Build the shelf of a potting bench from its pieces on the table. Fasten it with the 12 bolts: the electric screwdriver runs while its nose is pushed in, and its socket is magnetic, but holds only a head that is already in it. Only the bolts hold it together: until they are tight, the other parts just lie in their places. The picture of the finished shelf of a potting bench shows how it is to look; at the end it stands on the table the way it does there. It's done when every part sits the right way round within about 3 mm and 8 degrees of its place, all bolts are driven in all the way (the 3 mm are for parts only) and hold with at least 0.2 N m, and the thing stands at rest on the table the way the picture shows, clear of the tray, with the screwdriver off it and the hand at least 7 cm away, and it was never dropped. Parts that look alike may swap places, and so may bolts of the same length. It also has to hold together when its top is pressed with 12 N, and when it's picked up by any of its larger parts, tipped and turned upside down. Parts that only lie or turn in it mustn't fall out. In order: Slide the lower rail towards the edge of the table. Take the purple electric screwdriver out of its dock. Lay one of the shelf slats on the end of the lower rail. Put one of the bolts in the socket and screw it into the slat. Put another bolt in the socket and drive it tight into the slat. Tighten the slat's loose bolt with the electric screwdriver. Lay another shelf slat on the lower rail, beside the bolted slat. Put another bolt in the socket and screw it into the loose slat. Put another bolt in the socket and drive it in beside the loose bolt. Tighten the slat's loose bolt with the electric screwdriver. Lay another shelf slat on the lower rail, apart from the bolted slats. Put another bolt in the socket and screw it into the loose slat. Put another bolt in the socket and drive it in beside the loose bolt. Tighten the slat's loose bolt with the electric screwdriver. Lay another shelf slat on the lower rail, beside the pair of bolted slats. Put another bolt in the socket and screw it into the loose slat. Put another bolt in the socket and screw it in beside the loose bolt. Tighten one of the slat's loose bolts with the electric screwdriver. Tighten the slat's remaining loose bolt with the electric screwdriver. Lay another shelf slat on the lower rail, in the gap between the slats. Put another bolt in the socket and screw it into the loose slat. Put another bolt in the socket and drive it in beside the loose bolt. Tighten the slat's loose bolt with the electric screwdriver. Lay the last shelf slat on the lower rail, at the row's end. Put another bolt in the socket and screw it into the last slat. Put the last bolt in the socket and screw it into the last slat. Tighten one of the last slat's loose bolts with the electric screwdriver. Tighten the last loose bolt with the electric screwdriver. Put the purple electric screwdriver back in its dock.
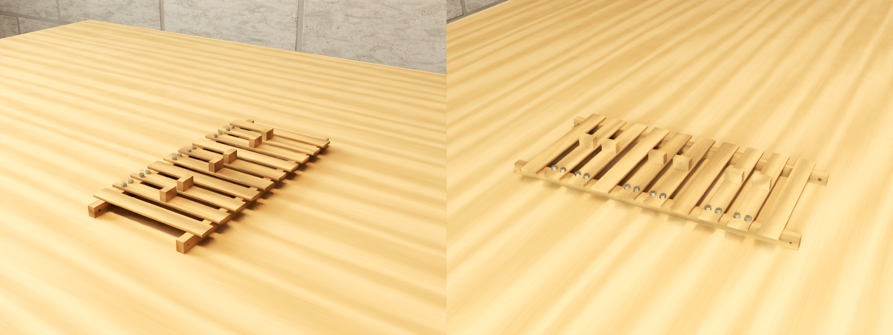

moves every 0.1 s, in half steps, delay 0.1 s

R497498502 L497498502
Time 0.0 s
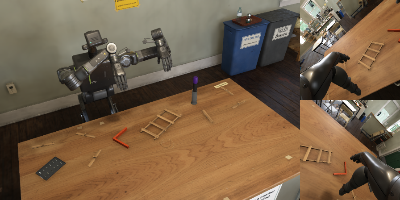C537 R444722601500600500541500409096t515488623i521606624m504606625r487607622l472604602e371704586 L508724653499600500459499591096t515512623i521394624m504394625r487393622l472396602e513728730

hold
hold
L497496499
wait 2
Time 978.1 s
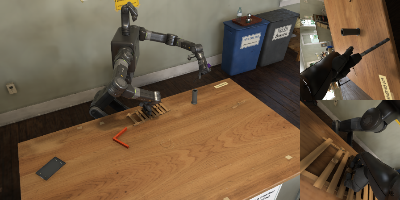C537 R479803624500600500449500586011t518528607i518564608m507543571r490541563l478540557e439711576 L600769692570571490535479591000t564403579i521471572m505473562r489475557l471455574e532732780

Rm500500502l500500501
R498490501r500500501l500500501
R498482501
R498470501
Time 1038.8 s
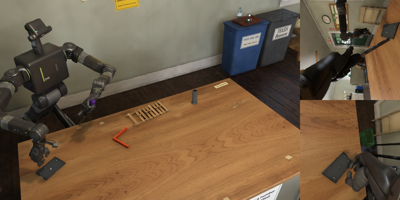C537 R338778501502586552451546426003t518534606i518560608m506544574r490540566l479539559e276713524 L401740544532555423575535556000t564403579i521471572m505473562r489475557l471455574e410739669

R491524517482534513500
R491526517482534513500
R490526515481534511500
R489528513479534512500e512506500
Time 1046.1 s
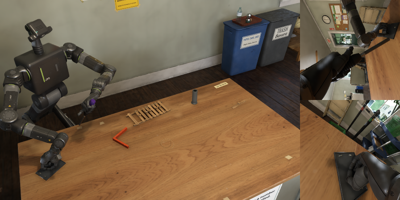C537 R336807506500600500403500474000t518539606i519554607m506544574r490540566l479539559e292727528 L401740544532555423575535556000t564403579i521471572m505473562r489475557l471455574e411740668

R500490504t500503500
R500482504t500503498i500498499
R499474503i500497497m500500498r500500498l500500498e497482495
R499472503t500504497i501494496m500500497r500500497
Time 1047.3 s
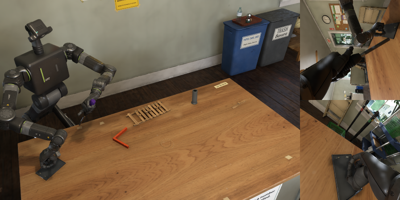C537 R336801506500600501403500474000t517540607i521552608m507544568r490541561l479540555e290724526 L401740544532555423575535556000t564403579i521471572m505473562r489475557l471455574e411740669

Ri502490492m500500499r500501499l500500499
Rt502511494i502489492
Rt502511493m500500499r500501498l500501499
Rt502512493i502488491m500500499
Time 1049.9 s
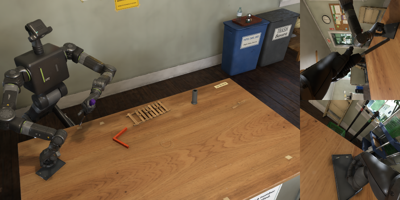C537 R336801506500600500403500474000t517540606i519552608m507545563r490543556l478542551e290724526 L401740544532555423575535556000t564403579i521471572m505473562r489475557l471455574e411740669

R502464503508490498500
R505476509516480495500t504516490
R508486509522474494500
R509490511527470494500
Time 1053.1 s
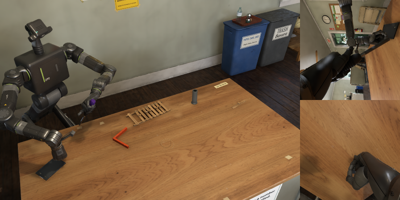C537 R350788525457557570535582455000t518540607i519552608m507545563r490543556l478542551e289723526 L401740544532555423575535556000t564403579i521471572m505473562r489475557l471455574e411740669

R510490517510468478500
R511490519510466478500
R510492517512466477500t503515491
R508492518512466477500
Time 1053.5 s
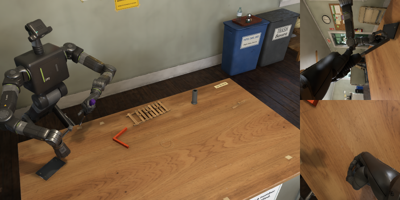C537 R352787527450559563556578471000t518540607i519552608m507545563r490543556l478542551e289725526 L401740544532555423575535556000t564403579i521471572m505473562r489475557l471455574e411740669

R508492518510468478500
R509492520510468478500
R510492522509468476500
R511492519508468474500
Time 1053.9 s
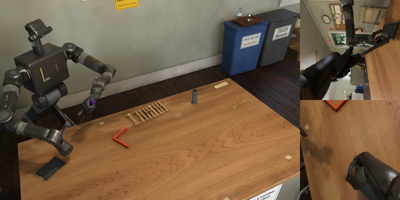C537 R353786530446563556572569491000t518540607i519552608m507545563r490543556l478542551e289726527 L401740544532555423575535556000t564403579i521471572m505473562r489475557l471455574e411740669

R511490519507468475500e500500500
R510490517507470475500
R510490517506470474500
R507488517505470472500
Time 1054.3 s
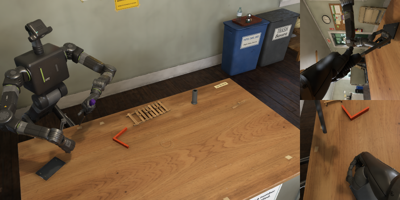C537 R356785533446570548582556511000t518540607i519552608m507545563r490543556l478542551e288727527 L401740544532555423575535556000t564403579i521471572m505473562r489475557l471455574e411740669

R507488517503470473500
R507490517502470471500
R508492518502470471500
R507492519504470470500
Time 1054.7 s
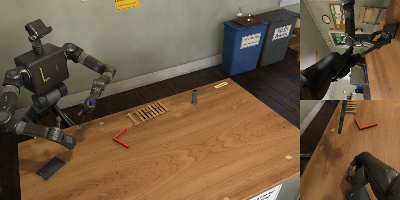C537 R357784535452579538587539530000t518540607i519552608m507545563r490543556l478542551e287728527 L401740544532555423575535556000t564403579i521471572m505473562r489475557l471455574e411740669

R508490521505472472500
R506490522502472471500
R508488521499472470500i504483484
R508490521499472470500
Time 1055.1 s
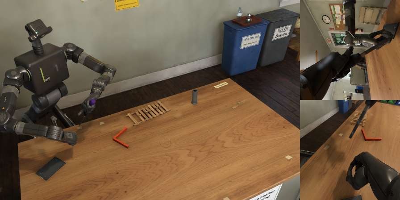C537 R359783539461587531585521548000t518540607i519552608m507545563r490543556l478542551e284730527 L401740544532555423575535556000t564403579i521471572m505473562r489475557l471455574e411740669

R507492519499472470500
R507492519498472469500t502515492
R506494518496474470500e486502499
R506492518495476468500
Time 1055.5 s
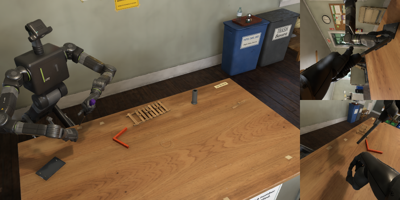C537 R362782542475594523577505564000t518540607i519552608m507545563r490543556l478542551e282732527 L401740544532555423575535556000t564403579i521471572m505473562r489475557l471455574e411740669

R506492518495476468500
R504492519495474468500
R503492521495474468500
R504492519494476466500
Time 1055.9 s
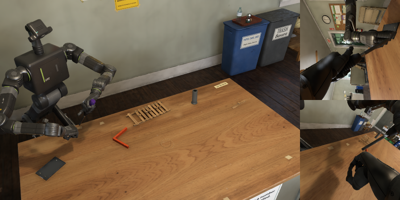C537 R363782544492598517564491576000t518540607i519552608m507545563r490543556l478542551e279733527 L401740544532555423575535556000t564403579i521471572m505473562r489475557l471455574e411740669

R504492519494476466500
R507492517494478466500
R508494518493478467500
R508494518490478467500
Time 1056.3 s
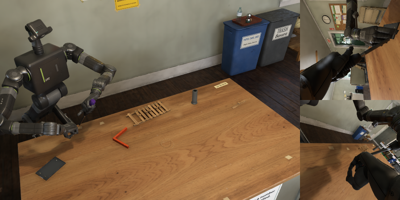C537 R366780547513598514548481586000t518540607i519552608m507545563r490543556l478542551e275735528 L401740544532555423575535556000t564403579i521471572m505473562r489475557l471455574e411740669

R504494519490478467500
R504492519489480465500
R504492519489480465500
R504494519487480466500e481504504
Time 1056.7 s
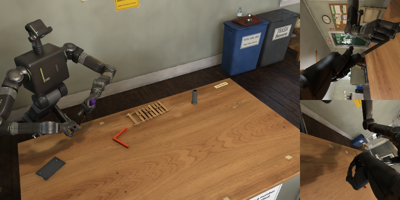C537 R368779550534594510531479593000t518540607i519552608m507545563r490543556l478542551e271737529 L401740544532555423575535556000t564403579i521471572m505473562r489475557l471455574e411740669

R506494518487482466500
R507494517487482466500
R506496518486482464500
R506496518486482464500
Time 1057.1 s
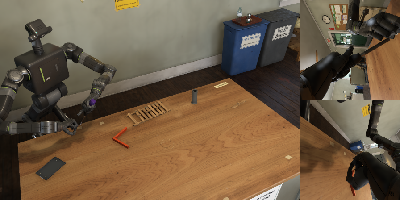C537 R370778553554584508513482597000t518540607i519552608m507545563r490543556l478542551e268738530 L401740544532555423575535556000t564403579i521471572m505473562r489475557l471455574e411740669

R506494518487484466500
R507494517488484468500
R505496513489486474500
R503498510492490482500i504482483
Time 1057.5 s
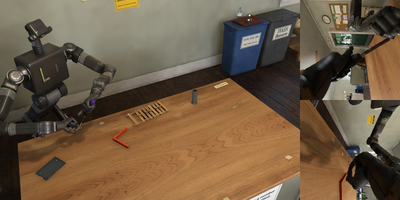C537 R372777556571570508499489599000t518540607i519552608m507545563r490543556l478542551e264742532 L401740544532555423575535556000t564403579i521471572m505473562r489475557l471455574e411740669

R501498506496494489500 L495504503
L490512503
L489512504
hold
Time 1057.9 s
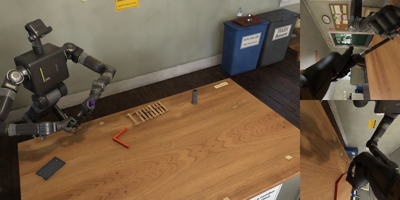C537 R372777557575565509495492600000t518540607i519552608m507545563r490543556l478542551e263743532 L400742544532555423575535556000t564403579i521471572m505473562r489475557l471455574e410740669

Rt502514493
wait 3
L499498503
L496506505
L491512505
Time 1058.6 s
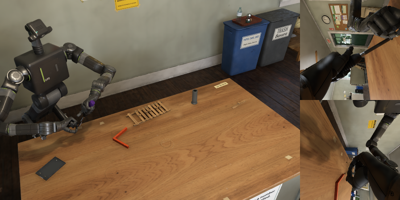C537 R372777557575565509495492600000t518540607i519552608m507545563r490543556l478542551e263743532 L400743544532555423575535556000t564403579i521471572m505473562r489475557l471455574e410741669

L492510507502500499500
L496502505
hold
hold
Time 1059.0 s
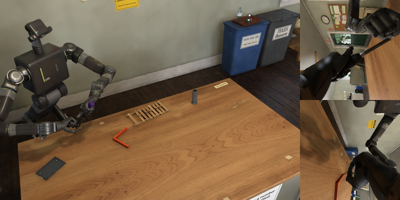C537 R372777557575565509495492600000t518540607i519552608m507545563r490543556l478542551e263743532 L399745544532555423575534556000t564403579i521471572m505473562r489475557l471455574e410742669

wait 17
Ri504482482 L496500505
L493506504
L491510505
L492510502
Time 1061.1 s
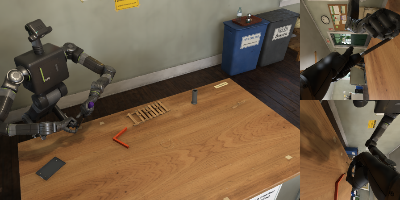C537 R372777557575565509495492600000t518540607i519552608m507545563r490543556l478542551e263743532 L398746545532556423575534556000t564403579i521471572m505473562r489475557l471455574e409743669

R499496503 L494506501
L495504503
Rt502514494
hold
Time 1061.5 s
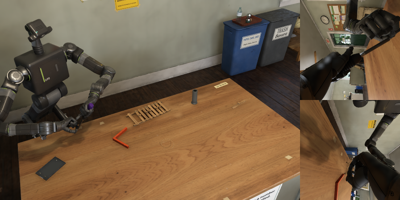C537 R372777557575565509495492600000t518540607i519552608m507545563r490543556l478542551e263743532 L397748544532555423575534556000t564403579i521471572m505473562r489475557l471455574e409744669

hold
L499496503
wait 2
Ri505482482
L498498504
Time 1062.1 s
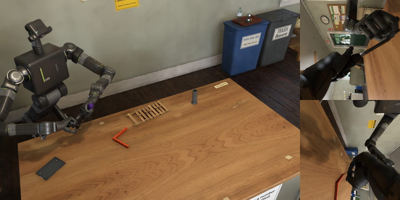C537 R372777557575565509495492600000t518540607i519552608m507545563r490543556l478542551e263743532 L397748544532556423575534556000t564403579i521471572m505473562r489475557l471455574e409744670

hold
Ri505482482
hold
hold
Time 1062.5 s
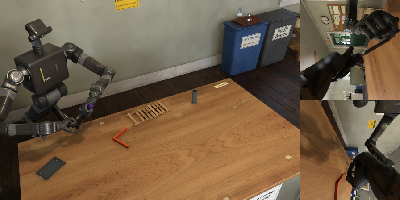C537 R372777557575565509495492600000t518540607i519552608m507545563r490543556l478542551e263743532 L397748544532555423575534556000t564403579i521471572m505473562r489475557l471455574e409745670

hold
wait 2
L499496505
hold
L497496506
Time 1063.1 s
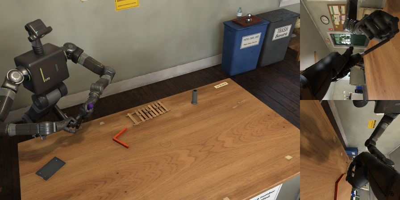C537 R372777557575565509495492600000t518540607i519552608m507545563r490543556l478542551e263743532 L397748545532555423575534556000t564404579i521471572m505473562r489475557l471455574e409745670

L495496503
L496496500
R501496502t501513494 L496498498
L501500497
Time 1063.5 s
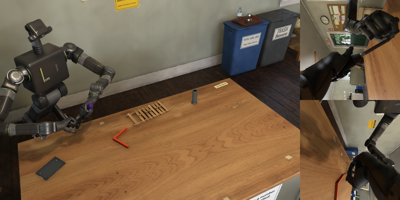C537 R372777557575565509495492600000t518540607i519552608m507545563r490543556l478542551e263743532 L396748544532555423575534556000t564404579i521471572m505473562r489475557l471455574e408745670

L502500499
L504500502
L501498506
L501498509
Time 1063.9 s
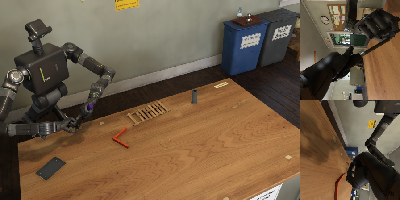C537 R372777557575565509495492600000t518540607i519552608m507545563r490543556l478542551e263743532 L397749544532556423575534556000t564404579i521471572m505473562r489475557l471455574e408744669

Ri505482481 L498496508
L495496507
L496494505
L497494502
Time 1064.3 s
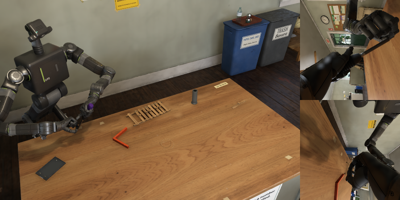C537 R372777557575565509495492600000t518540607i519552608m507545563r490543556l478542551e263743532 L397748545532556423575535556000t564403579i521471572m505473562r489475557l471455574e408745670

L497496499
L499496498
L499498498
L501498502
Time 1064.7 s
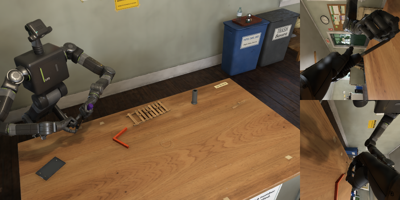C537 R372777557575565509495492600000t518540607i519552608m507545563r490543556l478542551e263743532 L397748544532556423575534556000t564404579i521471572m505473562r489475557l471455574e408745669

hold
L501498506
L500498507
hold
